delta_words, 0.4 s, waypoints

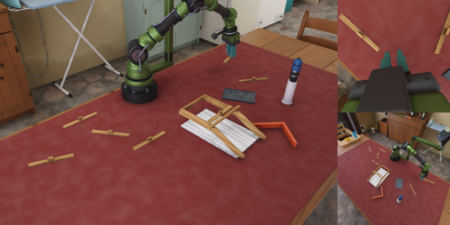R 340 692 1516, 18 98 8, 43 0 -90, 20. Camera 771, 0 58 82, 100 -1 0

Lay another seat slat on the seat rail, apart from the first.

R right 21 down 13 away 91 tipaway 4 ccw 24 tipright 5
